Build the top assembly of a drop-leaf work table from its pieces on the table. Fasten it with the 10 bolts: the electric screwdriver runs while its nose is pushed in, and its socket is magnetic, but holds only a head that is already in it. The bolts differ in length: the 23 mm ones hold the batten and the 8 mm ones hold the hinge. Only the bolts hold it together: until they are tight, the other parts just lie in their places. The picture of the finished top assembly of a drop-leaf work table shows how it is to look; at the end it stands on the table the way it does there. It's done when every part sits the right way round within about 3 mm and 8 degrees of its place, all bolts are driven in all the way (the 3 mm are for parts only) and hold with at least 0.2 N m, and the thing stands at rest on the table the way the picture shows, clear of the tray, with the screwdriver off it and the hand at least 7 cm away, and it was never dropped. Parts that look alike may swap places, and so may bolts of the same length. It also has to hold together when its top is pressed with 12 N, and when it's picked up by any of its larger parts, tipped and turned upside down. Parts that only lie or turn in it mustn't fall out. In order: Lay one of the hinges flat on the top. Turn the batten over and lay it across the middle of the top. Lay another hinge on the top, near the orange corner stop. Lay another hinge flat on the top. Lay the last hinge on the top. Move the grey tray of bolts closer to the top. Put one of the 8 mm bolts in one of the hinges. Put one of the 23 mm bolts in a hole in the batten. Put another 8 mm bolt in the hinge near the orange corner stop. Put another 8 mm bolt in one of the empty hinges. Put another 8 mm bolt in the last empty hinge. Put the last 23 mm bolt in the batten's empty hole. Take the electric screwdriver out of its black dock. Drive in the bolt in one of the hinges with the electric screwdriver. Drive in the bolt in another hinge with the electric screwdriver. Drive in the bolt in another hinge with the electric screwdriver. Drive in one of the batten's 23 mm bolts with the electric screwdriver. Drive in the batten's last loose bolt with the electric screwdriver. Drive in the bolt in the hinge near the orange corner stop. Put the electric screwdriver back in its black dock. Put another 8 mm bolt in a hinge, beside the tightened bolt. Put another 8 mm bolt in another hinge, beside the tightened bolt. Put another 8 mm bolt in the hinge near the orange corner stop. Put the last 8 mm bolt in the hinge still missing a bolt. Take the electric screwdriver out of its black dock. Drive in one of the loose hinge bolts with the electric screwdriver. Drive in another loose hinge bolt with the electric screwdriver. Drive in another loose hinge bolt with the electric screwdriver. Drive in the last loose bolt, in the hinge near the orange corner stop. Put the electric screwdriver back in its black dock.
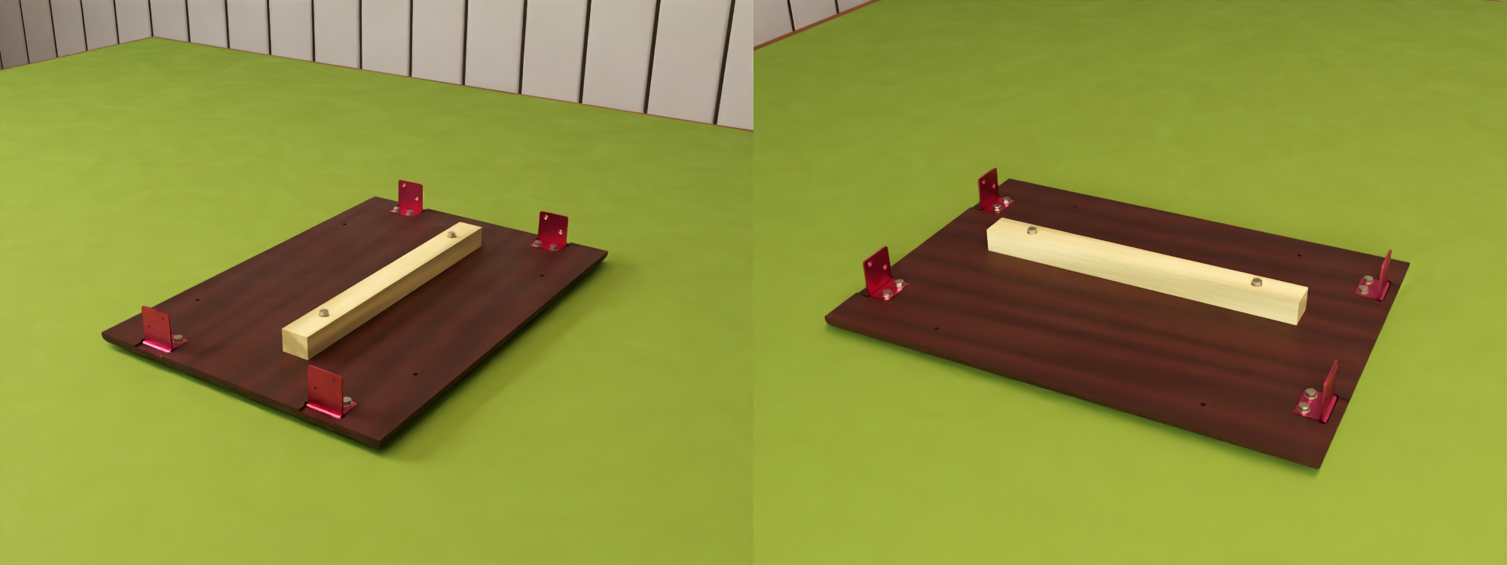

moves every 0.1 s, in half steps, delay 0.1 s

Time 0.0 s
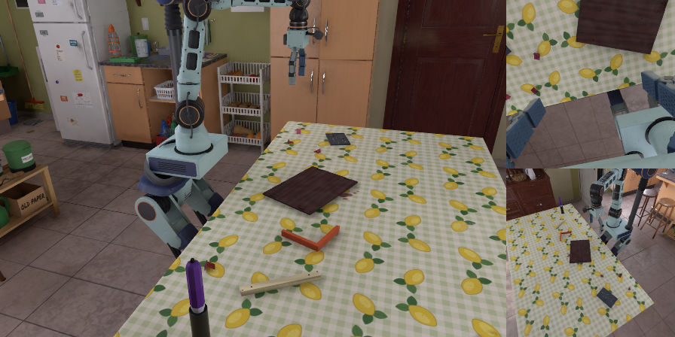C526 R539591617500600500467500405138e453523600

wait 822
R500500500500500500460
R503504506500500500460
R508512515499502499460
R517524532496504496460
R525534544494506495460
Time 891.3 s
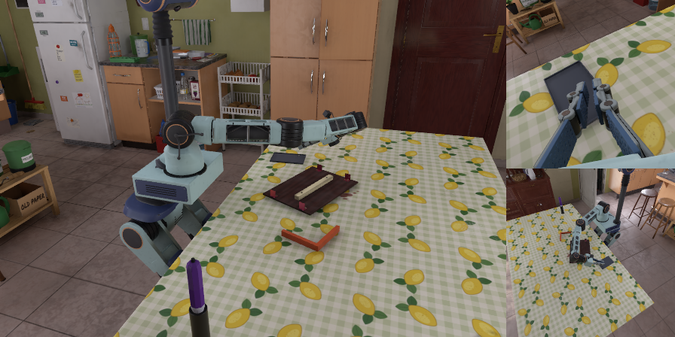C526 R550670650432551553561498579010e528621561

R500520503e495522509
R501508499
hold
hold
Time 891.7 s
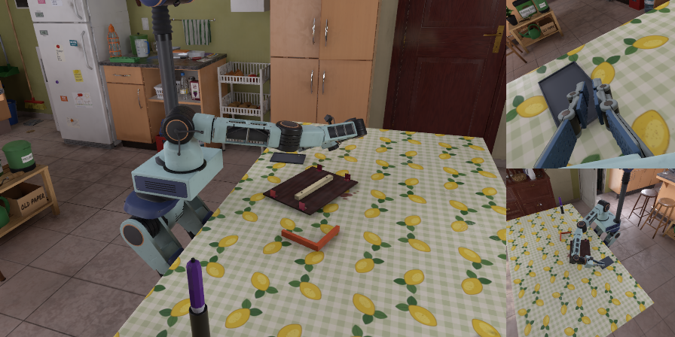C526 R550673651432549555563500578010e526626564

hold
hold
hold
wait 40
R500504500
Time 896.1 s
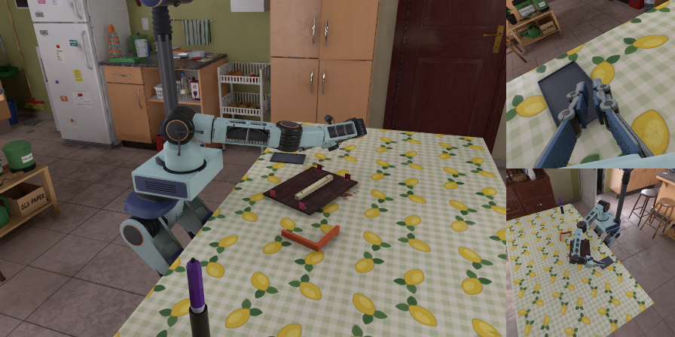C526 R550673651432549554563500578010e527626564

R500510500
R499514501
R499514501
R499514501
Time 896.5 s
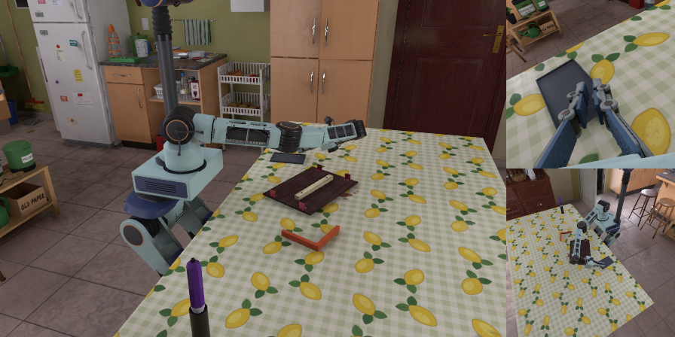C526 R550676651432549554563500578010e526627564

R500514500
R500514500
R497514500
R497512500
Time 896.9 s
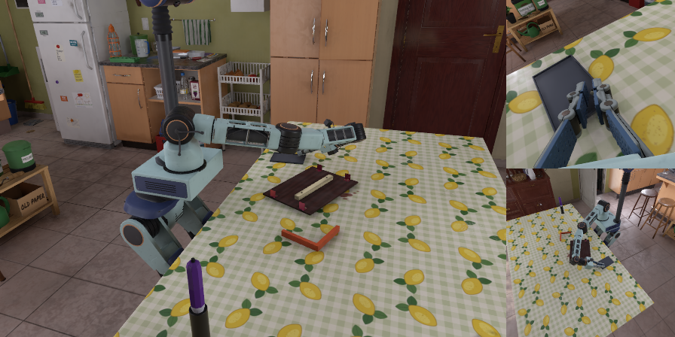C526 R550679651432549554563500578010e526628565

R497506503
R496502504
R493500505
R496500502
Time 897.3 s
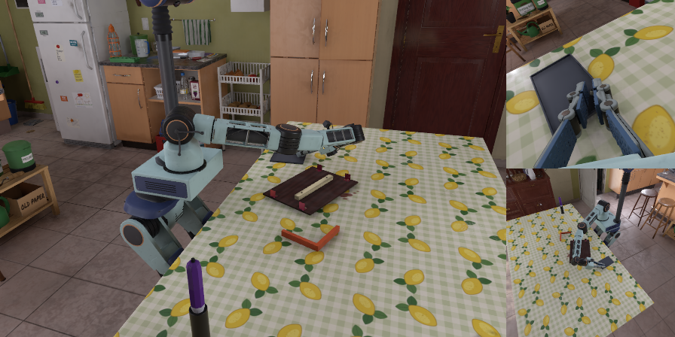C526 R549680652432549554563500578010e526629565

hold
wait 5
R500500500500500500490
hold
hold
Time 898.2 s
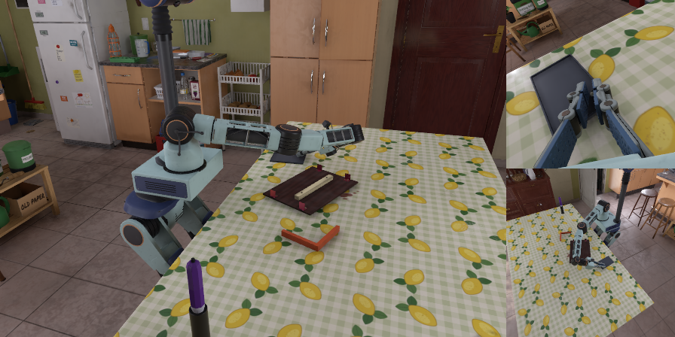C526 R549680652432549554563500578007e526629565

hold
hold
hold
hold
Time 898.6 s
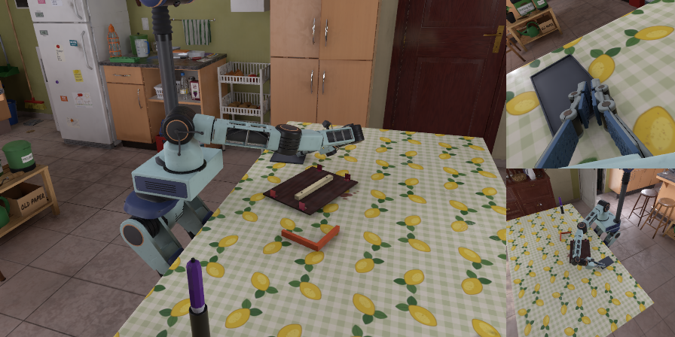C526 R549680652432549554563500578006e526629565

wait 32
R500494500
R500484500
R500474500498498487500
R500468497496496472500e512446449
R500466489495492458500
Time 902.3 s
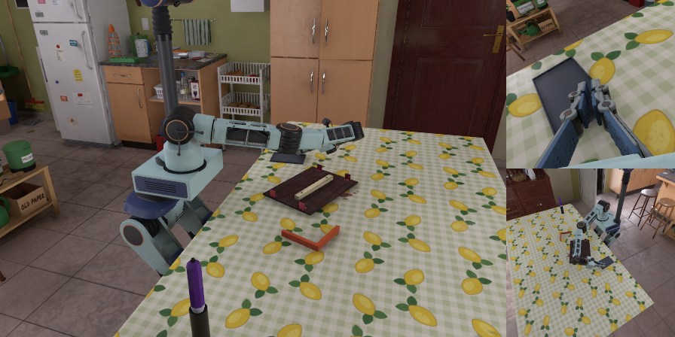C526 R549677652434552554562498578006e526627562

R501464482495490446500
R500466479493488442500
R500472476492486441500
R500478476489484441500
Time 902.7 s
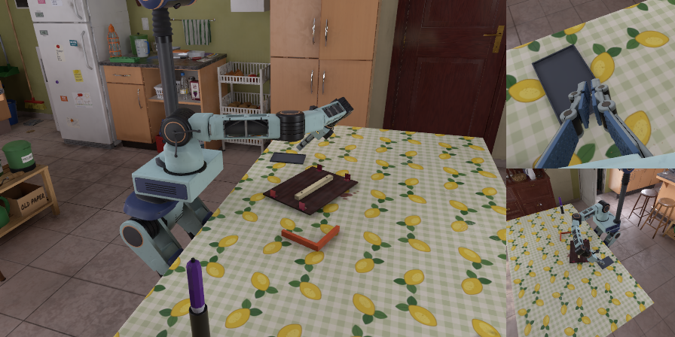C526 R548670649455576547552480583006e527609547

R500480476487484440500
R499482477485482440500e475408477
R499484475483480441500
R500488473482478443500
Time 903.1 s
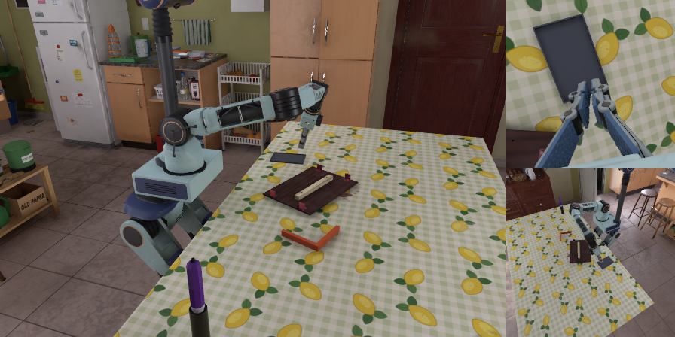C526 R548666645485592536533470590006e522588540

R500492473479478443500
R502492472478478444500e464418524
R500494470475476447500
R504496466471472452500
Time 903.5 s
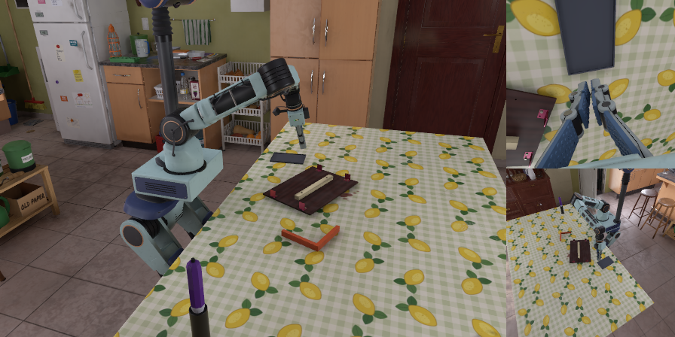C526 R548664638526594521502478598006e515569542

R507496460467470453500
R511498450464466465500
R516500441464462480500e481480494
R520504440469462501500
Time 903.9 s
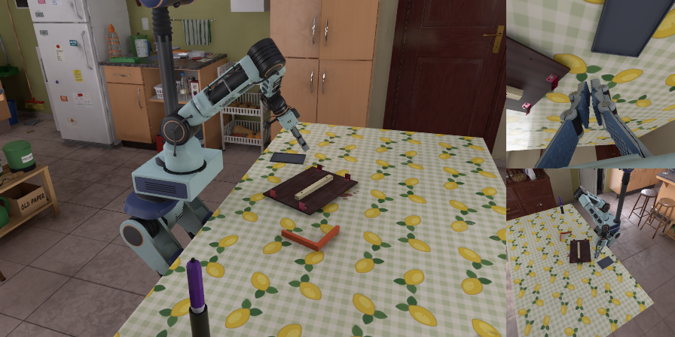C526 R549663630551585510479501598006e508557549

R523506442477466517500
R525508449484470526500
R525512455490472532500
R524518459496472534500
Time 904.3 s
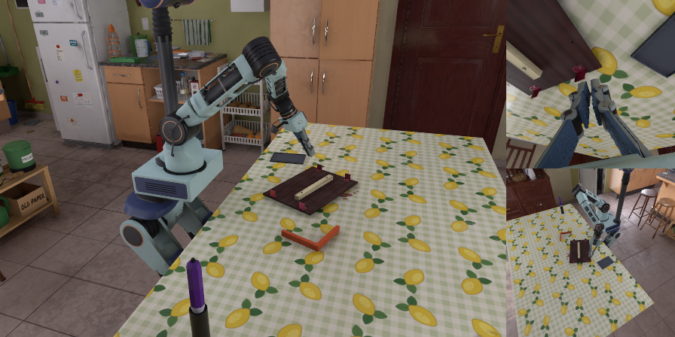C526 R554664616544590506450518584006e506556539

R524524462500474533500e526564439
R523532472501476528500
R519542485500480524500
R513540498501488514500
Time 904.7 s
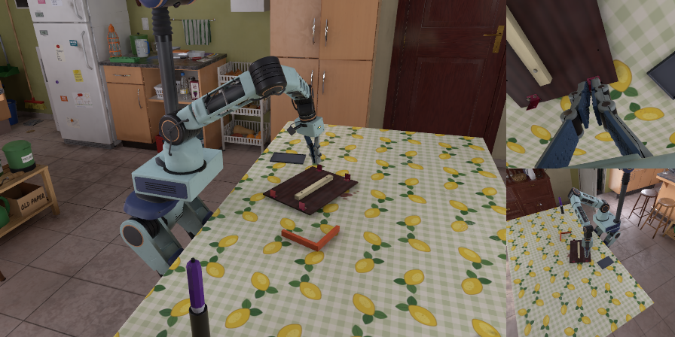C526 R559669608518598512431504573006e510569527

R506530503
R501516501
hold
hold
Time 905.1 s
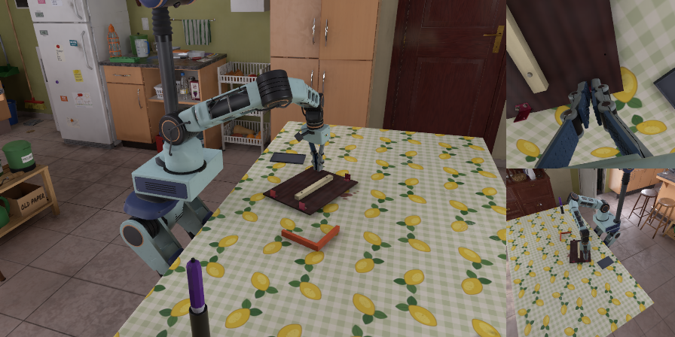C526 R561676608512598513428499569006e514576527

hold
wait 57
R501500501499498501500
R500504503497498503500
R500506503497500503500
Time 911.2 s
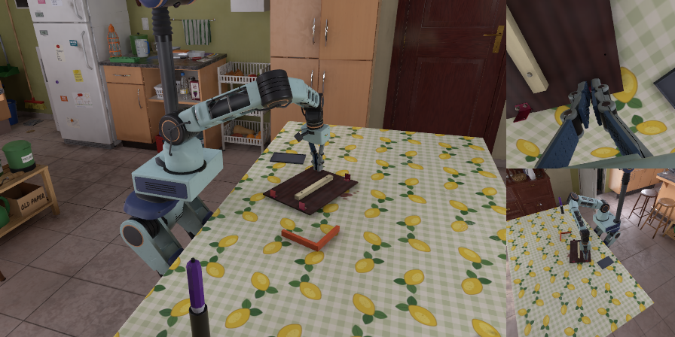C526 R561676608512598513427500569006e514576527

R500506503
hold
R500502500
R501502499
